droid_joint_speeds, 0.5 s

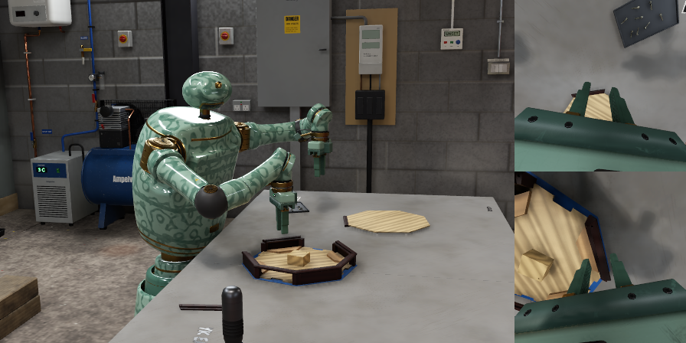R joints 86 29 -69 112 126 -134 -97, 479 -102 832, 0 0 -100, -70 71 0, 33. L joints 101 67 -67 124 149 -135 -72, 439 299 932, 0 0 -100, 1 100 0, 33. Torso joints 181. Base. Camera 1293 -1760 1373, -47 86 -19, 88 47 -2

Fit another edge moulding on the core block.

[0.14, 0.01, -0.02, -0.01, 0.14, -0.01, 0.04, 0.70, 0.00, 0.00, 0.00, 0.00, 0.00, 0.00, 0.00, 0.70, 0.000, 0.000, 0.000, 0.000]
